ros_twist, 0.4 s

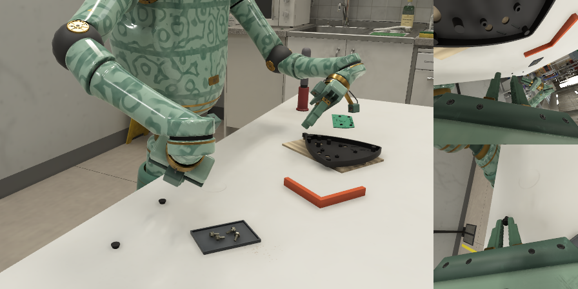R 307 -436 83, -53 52 -67, 85 32 -42, 11. L 446 -2 104, -27 -75 -60, 58 -63 53, 22. Base. Camera 783 -1113 455, -46 82 -34, 87 49 0

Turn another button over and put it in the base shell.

right_twist: {linear: {x: 0.044, y: 0.240, z: 0.030}, angular: {x: 0.25, y: -0.05, z: -0.83}}
right_gripper: {position: 0.000}
left_twist: {linear: {x: -0.097, y: -0.090, z: 0.038}, angular: {x: -0.50, y: 1.17, z: 0.39}}
left_gripper: {position: 0.023}
cmd_vel: {linear: {x: 0.000, y: 0.000}, angular: {z: 0.000}}
